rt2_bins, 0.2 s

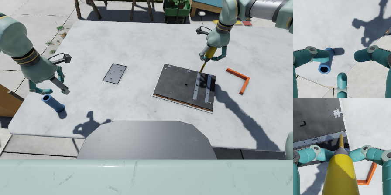R 607 -313 904, 0 -2 -100, 46 -89 2, 28, tips 0 -24 132, 19 9 132, -18 9 132. L 386 346 941, 0 0 -100, -49 -87 0, 44, tips 0 30 133, 26 -15 133, -26 -15 133. Base. Head 0 59. Camera 94 1 1357, 52 0 -86, 0 -100 0

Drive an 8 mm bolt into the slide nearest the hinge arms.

0 128 128 128 128 128 128 231 128 128 128 128 128 128 128 128 128 128 128 128 128 128 128 176 128 128 128 128 128 128 128 128 128 128 128 128 128 128
